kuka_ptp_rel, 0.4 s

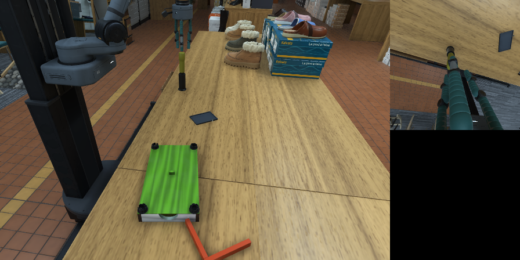R joints -22 -28 25 91 -22 76 -36, 452 342 250, 0 0 -100, 90 -44 0, 52. Torso joints 752. Base. Camera 708 -931 610, -12 81 -57, 99 15 2

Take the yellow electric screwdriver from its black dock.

PTP_REL {A1 -1.31, A2 0.04, A3 0.71, A4 -0.84, A5 -0.48, A6 0.54, A7 2.53}
